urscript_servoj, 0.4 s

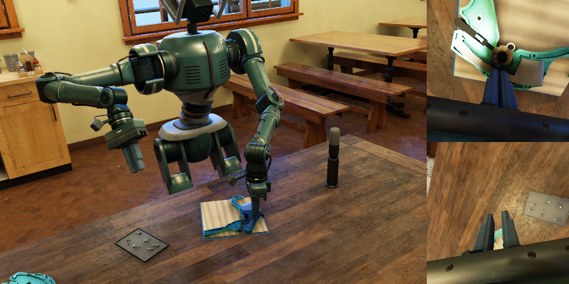R joints 104 93 -104 122 -109 60 -96, 447 -410 279, 57 0 -82, -62 -65 -44, 13. L joints 58 -11 -68 40 52 -82 -66, 509 -68 35, -3 -4 -100, -91 41 2, 3. Torso joints 437. Base. Camera 1380 -658 740, -81 43 -39, 49 87 -7
servoj([1.8182, 1.6151, -1.8193, 2.1218, -1.9034, 1.0513, -1.6829]) # right
rq_move(225) # right
servoj([1.0050, -0.1980, -1.1921, 0.6979, 0.9083, -1.4254, -1.1572]) # left
rq_move(249) # left
set_torso([0.437])
set_base([0.000, 0.000, 0.0000])

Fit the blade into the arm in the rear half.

servoj([1.0009, -0.1962, -1.1936, 0.6976, 0.9063, -1.4216, -1.1581]) # left
rq_move(255) # left
